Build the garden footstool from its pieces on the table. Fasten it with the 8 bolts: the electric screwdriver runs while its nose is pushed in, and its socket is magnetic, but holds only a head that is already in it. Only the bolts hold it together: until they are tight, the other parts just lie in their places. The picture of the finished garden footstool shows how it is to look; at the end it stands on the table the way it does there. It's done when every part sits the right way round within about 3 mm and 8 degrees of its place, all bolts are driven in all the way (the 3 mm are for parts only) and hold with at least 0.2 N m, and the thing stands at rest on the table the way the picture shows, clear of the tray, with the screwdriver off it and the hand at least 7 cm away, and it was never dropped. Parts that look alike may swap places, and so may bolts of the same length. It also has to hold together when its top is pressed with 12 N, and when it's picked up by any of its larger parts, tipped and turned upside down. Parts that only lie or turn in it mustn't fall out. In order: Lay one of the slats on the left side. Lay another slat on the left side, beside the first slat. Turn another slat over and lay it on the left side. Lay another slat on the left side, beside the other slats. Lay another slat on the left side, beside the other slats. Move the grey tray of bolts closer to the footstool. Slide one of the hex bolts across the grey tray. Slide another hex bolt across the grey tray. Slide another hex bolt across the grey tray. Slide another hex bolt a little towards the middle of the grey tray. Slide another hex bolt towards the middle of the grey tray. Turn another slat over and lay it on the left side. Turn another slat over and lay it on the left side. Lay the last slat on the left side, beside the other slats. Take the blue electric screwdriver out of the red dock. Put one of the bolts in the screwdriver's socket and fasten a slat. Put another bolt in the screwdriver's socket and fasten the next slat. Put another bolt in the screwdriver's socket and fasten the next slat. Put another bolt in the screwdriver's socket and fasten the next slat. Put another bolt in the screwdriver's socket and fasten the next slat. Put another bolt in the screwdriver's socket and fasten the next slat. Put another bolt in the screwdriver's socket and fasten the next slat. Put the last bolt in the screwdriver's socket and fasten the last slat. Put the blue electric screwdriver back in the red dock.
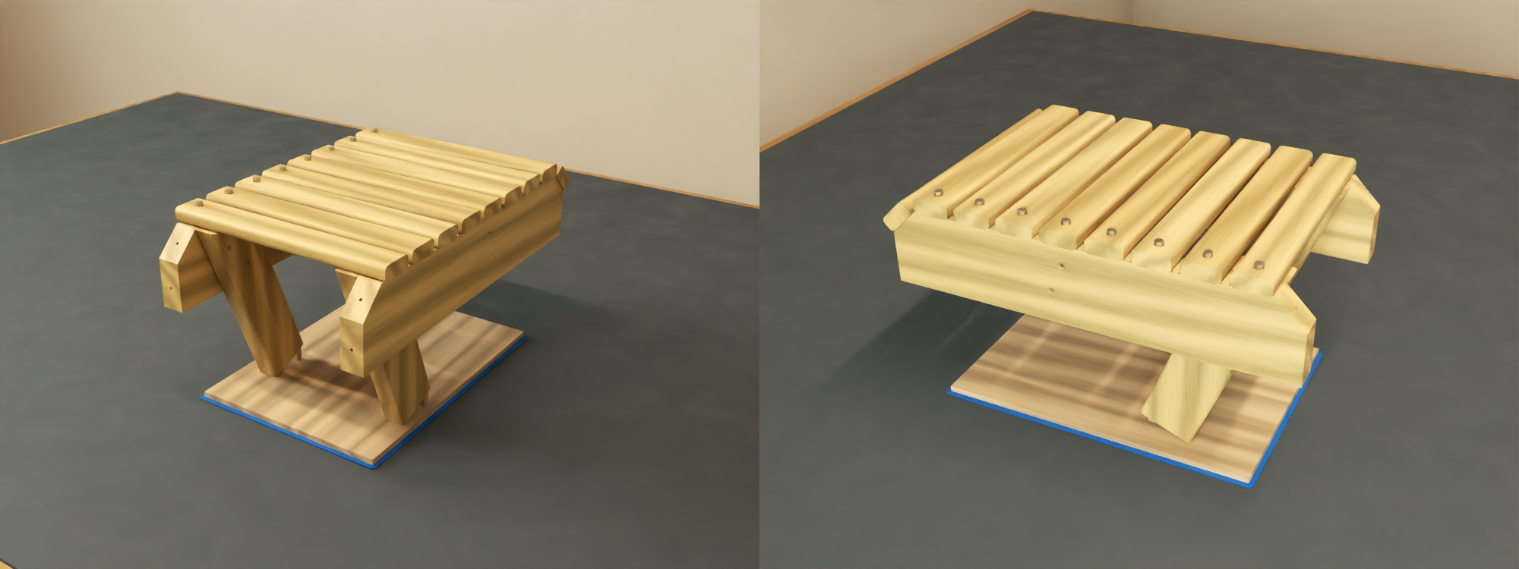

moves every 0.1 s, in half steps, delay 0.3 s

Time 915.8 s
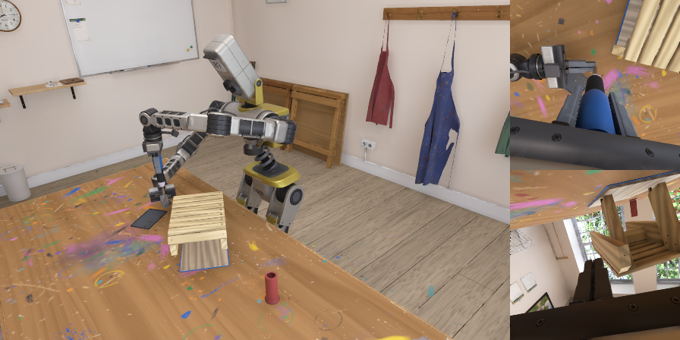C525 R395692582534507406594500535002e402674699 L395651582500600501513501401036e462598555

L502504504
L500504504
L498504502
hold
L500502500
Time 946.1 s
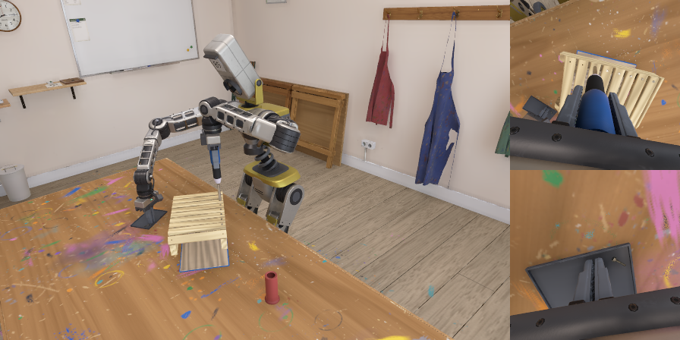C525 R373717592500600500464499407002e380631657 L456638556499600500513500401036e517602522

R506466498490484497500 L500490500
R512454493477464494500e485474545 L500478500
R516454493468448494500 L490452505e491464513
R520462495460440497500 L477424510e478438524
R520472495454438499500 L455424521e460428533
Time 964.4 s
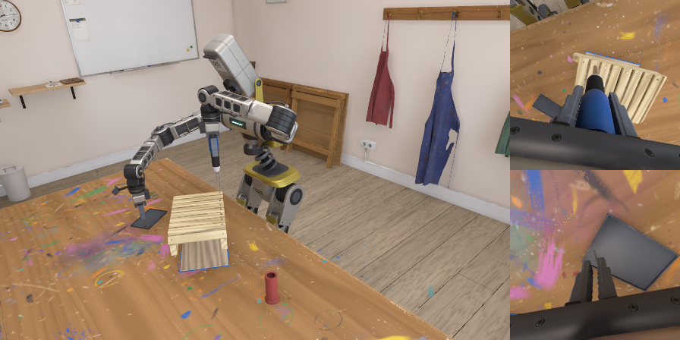C525 R368706583500600500463500593009e384640653 L455630564500600500513500401036e514589527

L500504500
L500502500
L500502500
L500504500
L500506500
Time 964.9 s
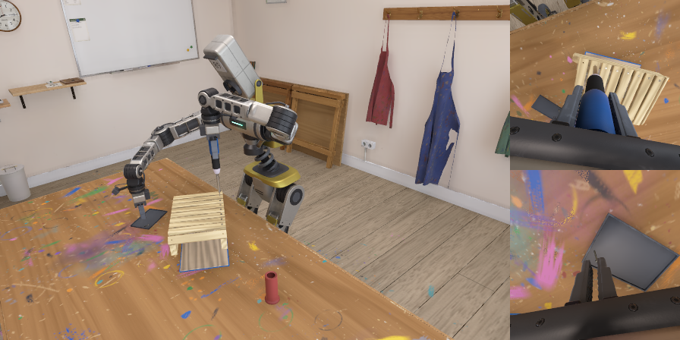C525 R368706583501600500463500593009e384640653 L455632565500600500513500401036e515589527

hold
hold
hold
hold
hold
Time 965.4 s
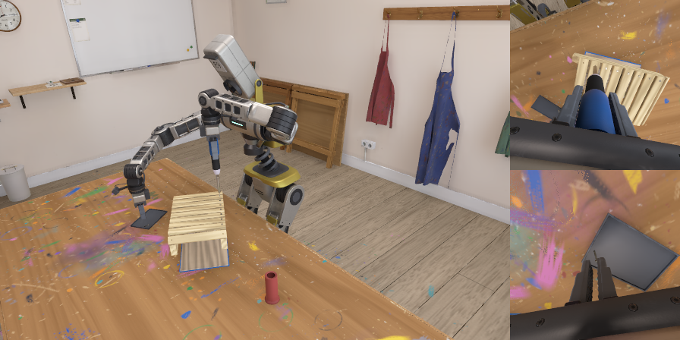C525 R368706583500600500463500593009e384640653 L455632565499600500513500401036e515589527

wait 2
L500500500
L500494500
L502490500
L500484500
L500486502
L500490502
L500494500
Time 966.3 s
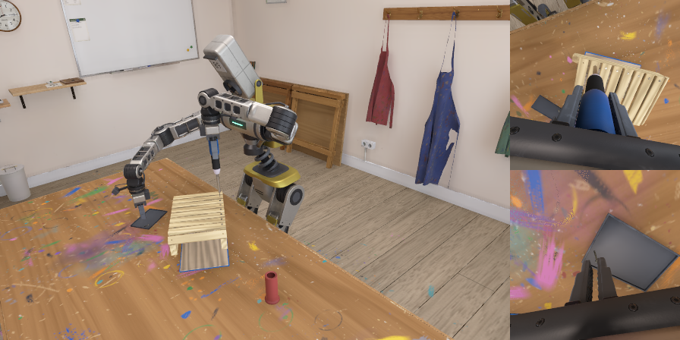C525 R368706583501600500463500593009e384640653 L455632565500600500513500401036e515589527

hold
hold
hold
hold
hold
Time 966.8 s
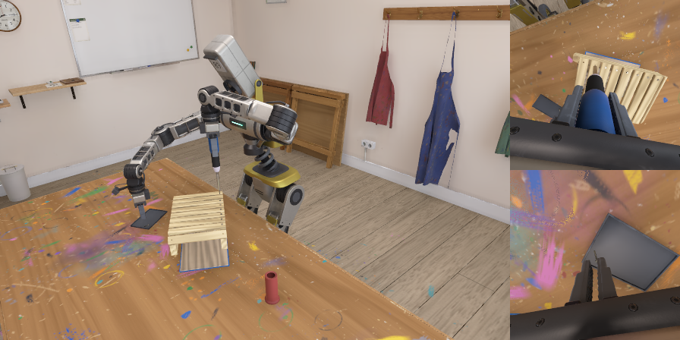C525 R368706583500600500463500593009e384640653 L455630565500600500513500401036e515588527

hold
hold
hold
hold
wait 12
L500500500
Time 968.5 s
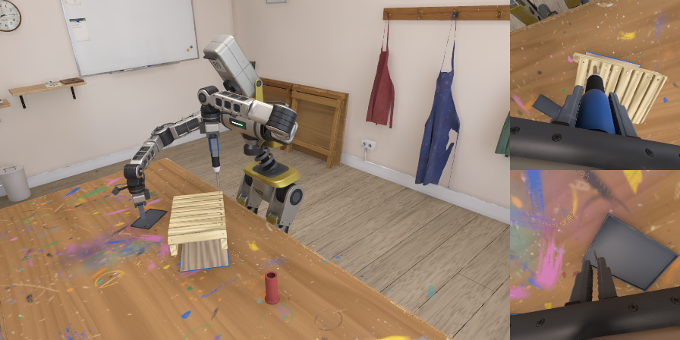C525 R368706583501600500463500593009e384640653 L455630565500600500513500401036e515588527

L500502500
L500506500
L500506500
L500506500
L500504500
L500502500
L500502500
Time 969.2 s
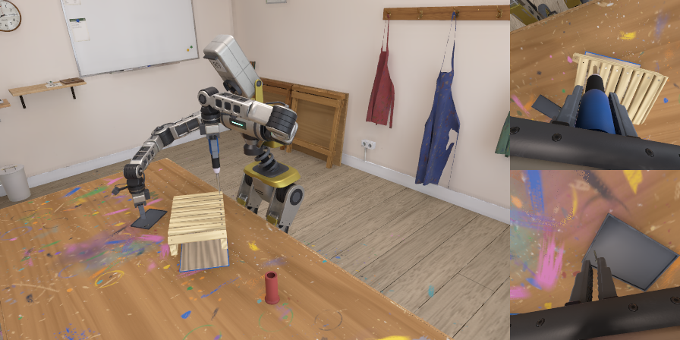C525 R368706583501600500463500593009e384640653 L455631565500600500513500401036e515589527

L500504500
L500504500
L498506500
hold
hold
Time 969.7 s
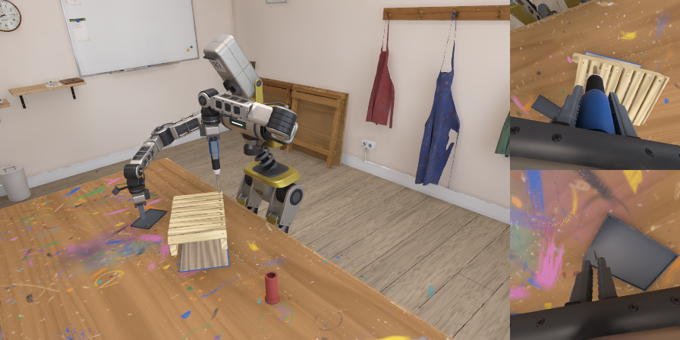C525 R368706583500600500463500593009e384640653 L455632565499600500513500401036e515590527

L500504500
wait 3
L500500500
L500496500
L500490500
L500484500
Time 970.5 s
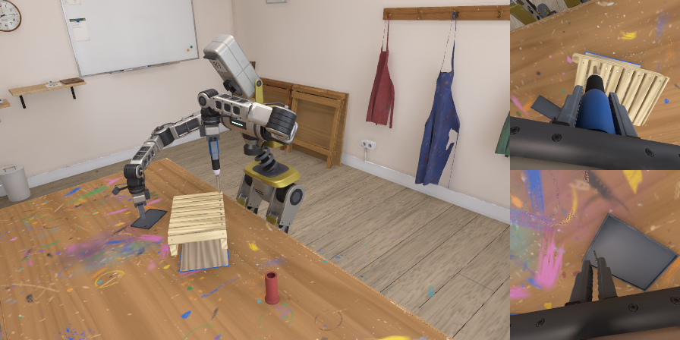C525 R368706583500600500463500593009e384640653 L454632565500600500513500401036e514590527

L500484502
L500488500
L500492500
hold
hold
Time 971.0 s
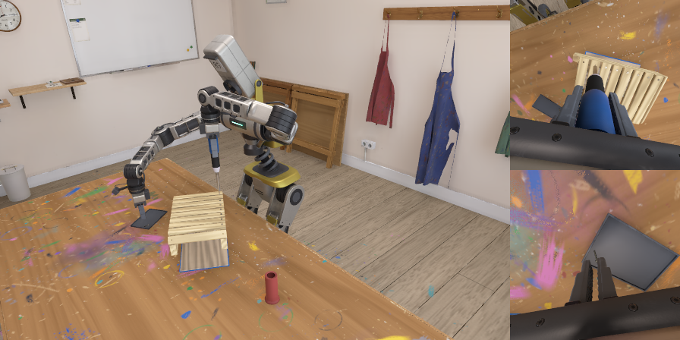C525 R368706583501600500463500593009e384640653 L455630565500600500513500401036e514589527

hold
hold
hold
hold
hold
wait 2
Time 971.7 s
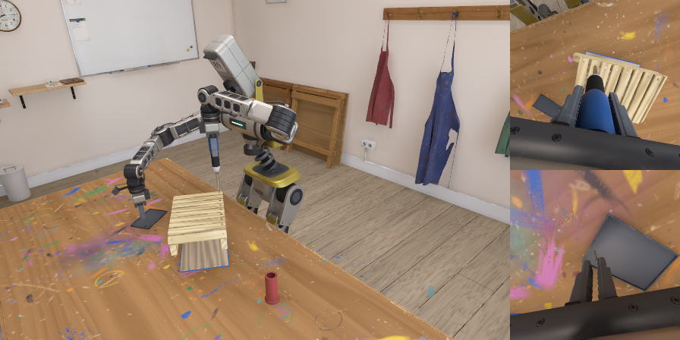C525 R368706583500600500463500593009e384640653 L455629565500600500513500401036e514589527

hold
hold
hold
hold
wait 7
L500500500
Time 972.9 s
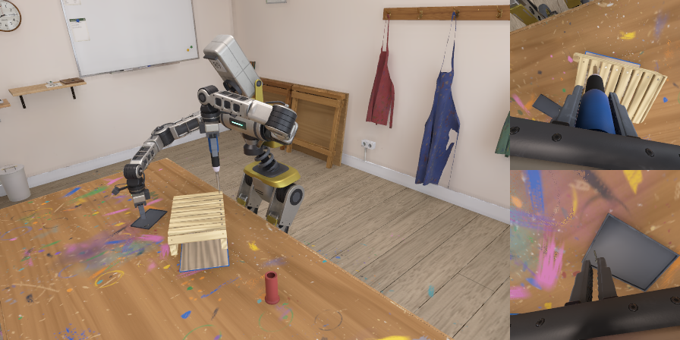C525 R368706583501600500463500593009e384640653 L455629565500600500513500401036e514589527

L502504500
L502506500
L500508500
L500506500
L500504500
L500502500
L500502500
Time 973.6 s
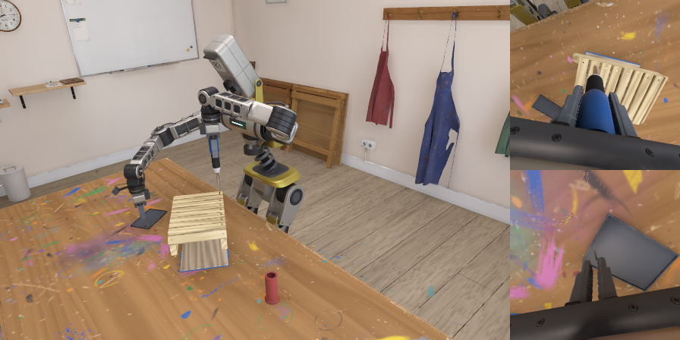C525 R368706583500600500463500593009e384640653 L455631565500600500513500401036e515589527

L500504500
L500504500
L500506500
hold
hold
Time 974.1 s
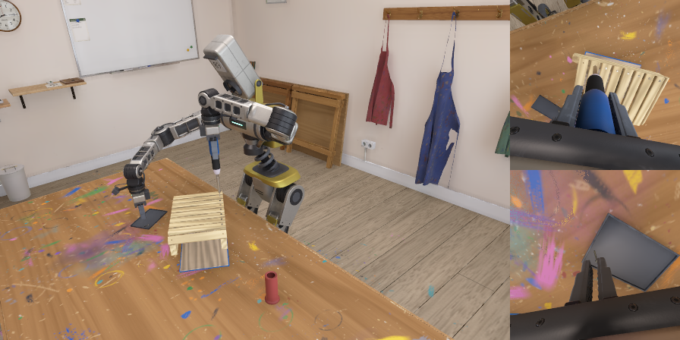C525 R368706583500600500463500593009e384640653 L455632565500600500513500401036e515590527

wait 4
L500500500
L500496500
L500492500
L500486500
L500482502
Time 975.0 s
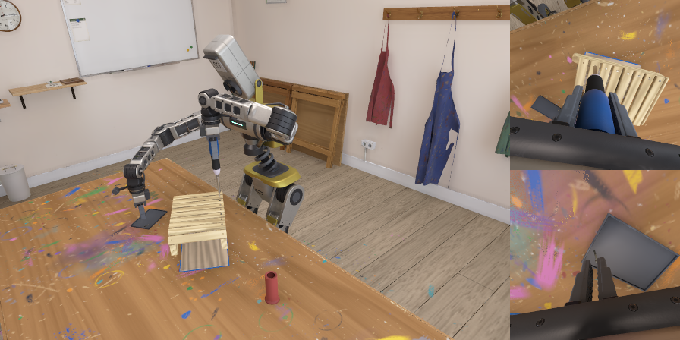C525 R368706583500600500463500593009e384640653 L455632565500600500513500401036e515590527

L500486502
L500492500
L500496500
hold
hold
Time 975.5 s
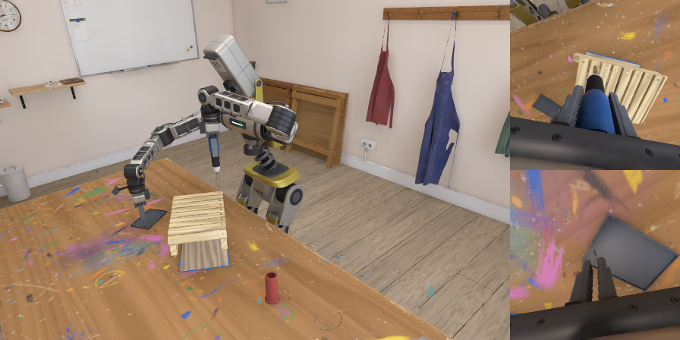C525 R368706583501600500463500593009e384640653 L455630565500600500513500401036e514589527

hold
hold
hold
hold
hold
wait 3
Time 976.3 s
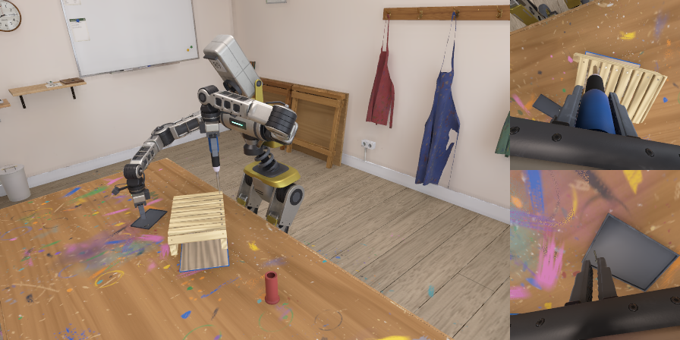C525 R368706583501600500463500593009e384640653 L455629565500600500513500401036e514589527

hold
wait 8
L500500500
L500504498
L500508498
L500508498e504498500
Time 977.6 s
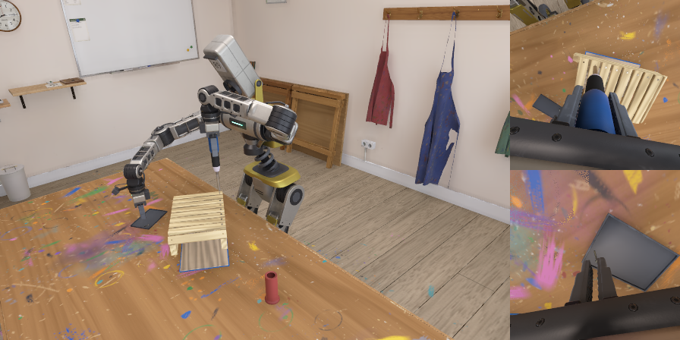C525 R368706583501600500463500593009e384640653 L455629565500600500513500401036e514589527

L500506500
hold
L500502500
L500504500
L500504500
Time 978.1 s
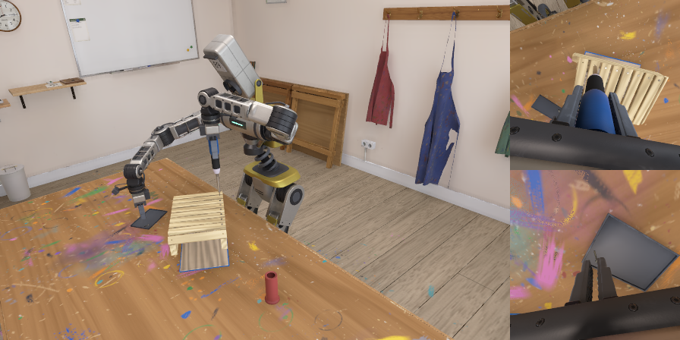C525 R368706583500600500463500593009e384640653 L455632564500600500513500401036e515589527

L500506500
hold
hold
hold
hold
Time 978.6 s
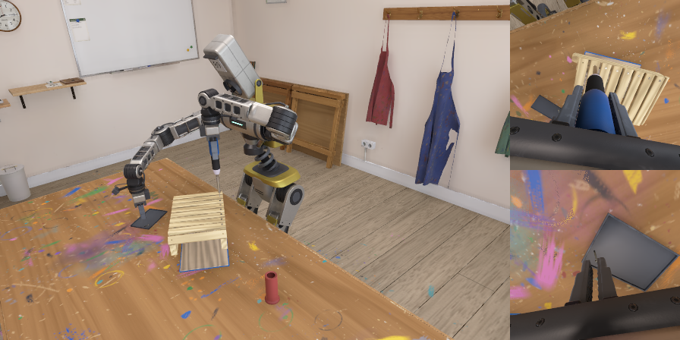C525 R368706583500600500463500593009e384640653 L455632564500600500513500401036e515589527

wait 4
L500502500
L500498500
L500492502
L500488502
L500482500
L500486500
L500490500
hold
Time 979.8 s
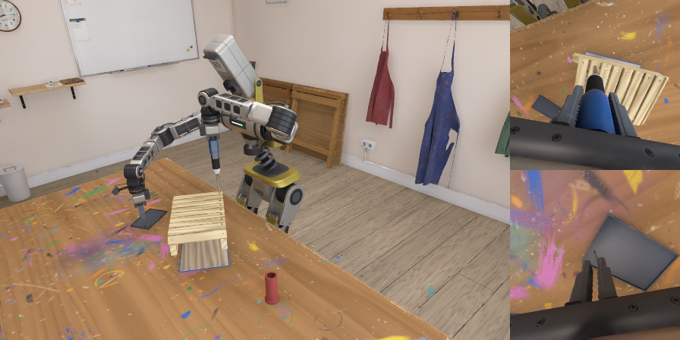C525 R368706583501600500463500593009e384640653 L455631565500600500513500401036e515589527

hold
hold
hold
hold
hold
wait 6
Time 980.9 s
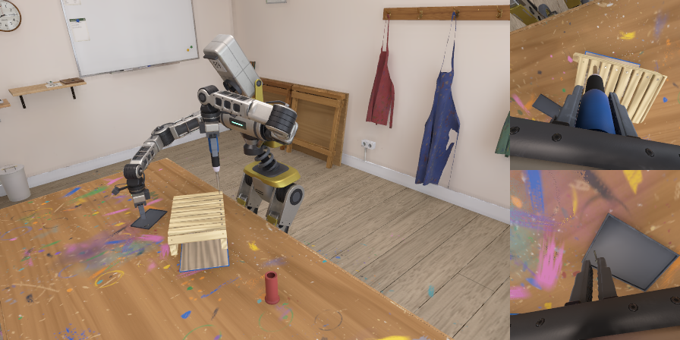C525 R368706583501600500463500593009e384640653 L455629564500600500513500401036e515588527

hold
hold
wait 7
L500502502
L500504502
L502508502
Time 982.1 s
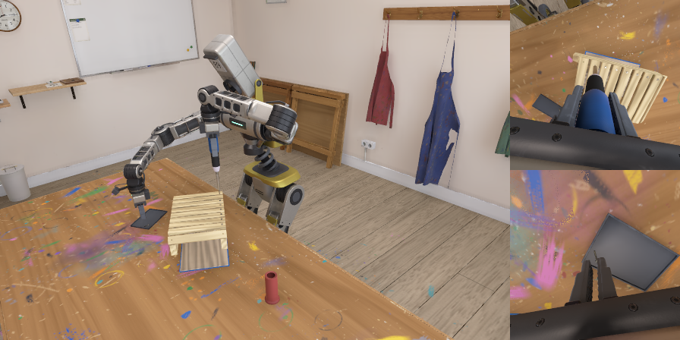C525 R368706583501600500463500593009e384640653 L455629564500600500513500401036e515588527

L502508500
L500506500
hold
L500502500
L500502500
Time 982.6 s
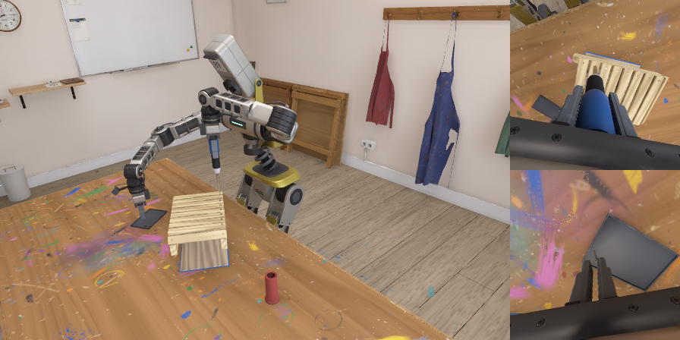C525 R368706583500600500463500593009e384640653 L455631565500600500513500401036e515589527

L500504500
L500504502
L500506502
hold
hold
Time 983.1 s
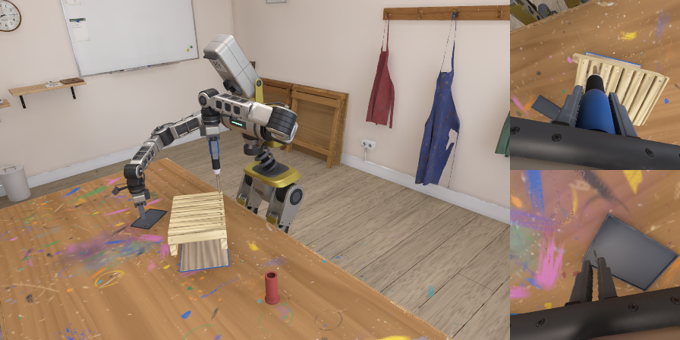C525 R368706583500600500463500593009e384640653 L455632565500600500513500401036e515589527

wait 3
L500502500
L500498500
L500492500
L500488500
L500484500
L500486500
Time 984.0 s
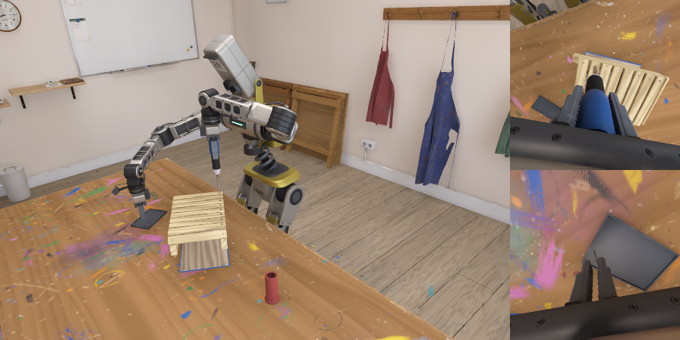C525 R368706583500600500463500593009e384640653 L455632565500600499513500401036e514589527

hold
L500496500
hold
hold
hold
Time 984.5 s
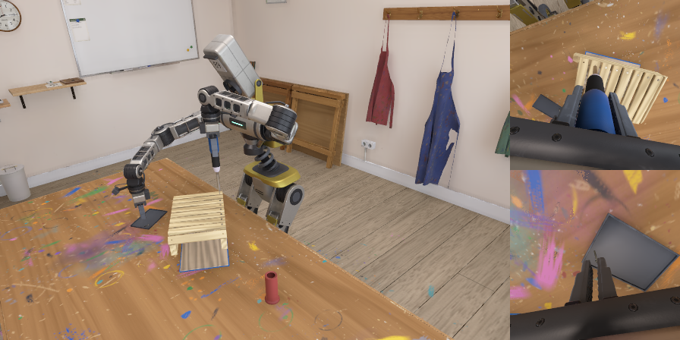C525 R368706583501600500463500593009e384640653 L455630565500600500513500401036e515589527

hold
hold
hold
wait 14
L500500500
L500502500
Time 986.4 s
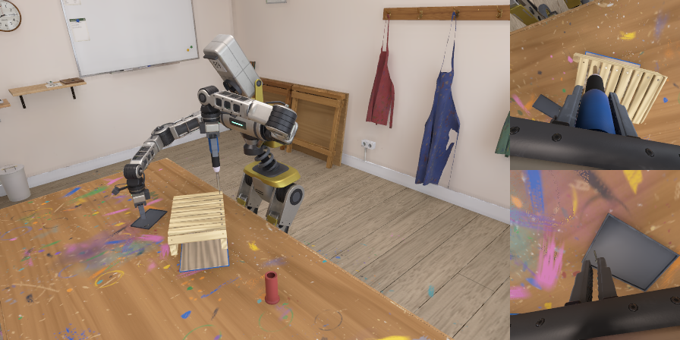C525 R368706583501600500463500593009e384640653 L455630565500600500513500401036e515589527

L498506498
L498508498
L498506500
L500502500
L500502500
L500502500
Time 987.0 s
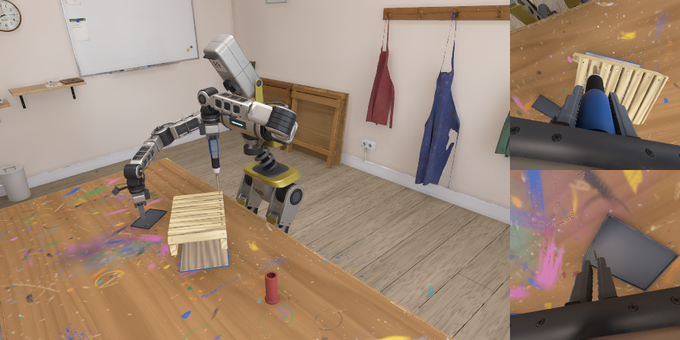C525 R368706583501600500463500593009e384640653 L454631565500600500513500401036e514589527

L500504500
L502504502
hold
L500504500
hold
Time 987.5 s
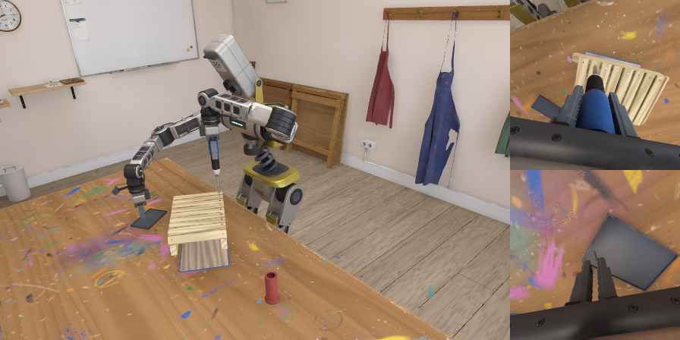C525 R368706583500600500463500593009e384640653 L454632565500600500513500401036e514590527

hold
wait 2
L500502500
L502498500
L502492500
L500486500
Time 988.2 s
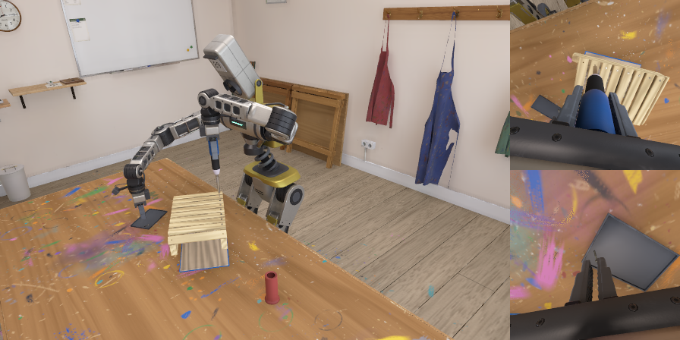C525 R368706583500600500463500593009e384640653 L454632565499600500513500401036e514590527

L498482500
L498486500
L500492500
hold
hold
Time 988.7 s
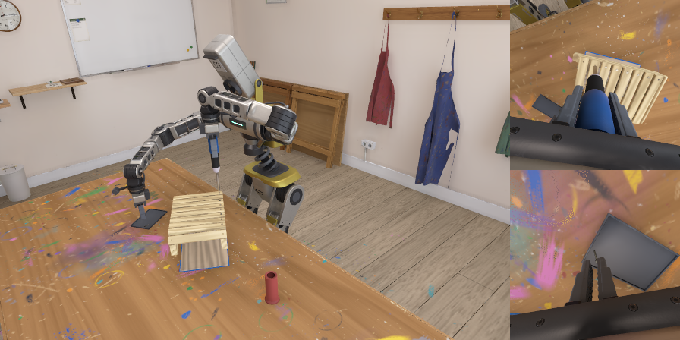C525 R368706583501600500463500593009e384640653 L454630565500600500513500401036e514589527

hold
hold
hold
hold
hold
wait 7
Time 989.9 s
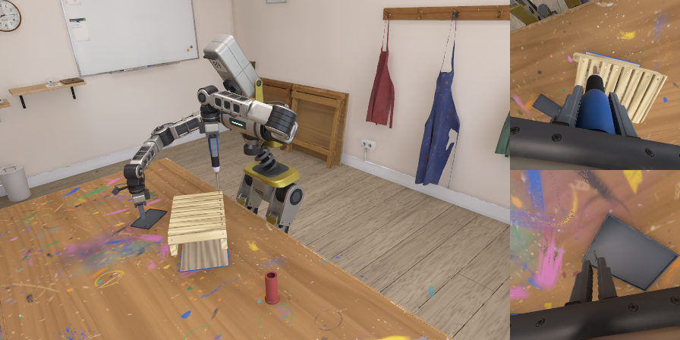C525 R368706583501600500463500593009e384640653 L454630564500600500513500401036e514589527

hold
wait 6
L500500500
L500504500
L502508500
L502508500
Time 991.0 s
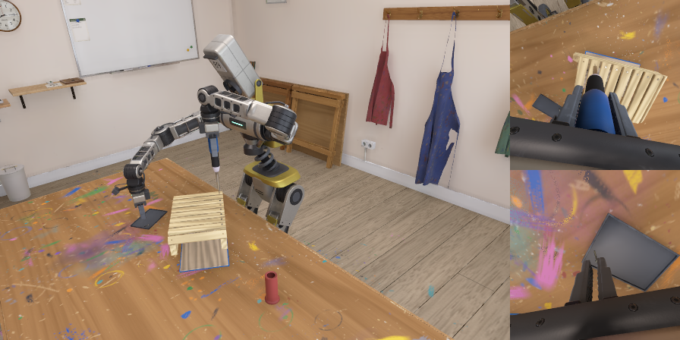C525 R368706583501600500463500593009e384640653 L454630564500600500513500401036e514589527

L502504500
L500502500
L500502500
L500504500e504496502
L500504500
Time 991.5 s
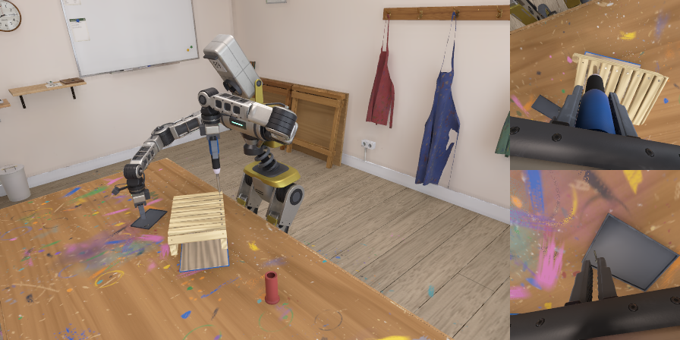C525 R368706583501600500463500593009e384640653 L455632564500600500513500401036e515590527

R500500500 L500504500
hold
hold
L500504500
hold
